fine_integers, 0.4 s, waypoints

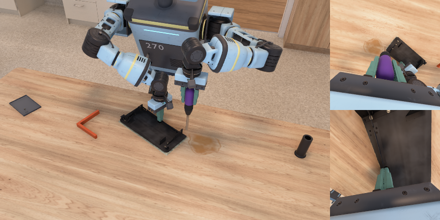R 383 68 35, 0 1 -100, 88 -48 0, 0. L 498 222 271, 0 0 -100, 0 -100 0, 34. Base. Camera 1341 382 942, -73 -22 -65, -30 95 1
38300,6777,3530,-26961,-15992,-101,0,49818,22154,27125,-31398,-11,59,3439,0,0,0

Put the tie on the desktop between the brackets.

37727,6982,3560,-26613,-16567,-102,0,49758,22125,27262,-31417,-1,0,2528,-45,40,3
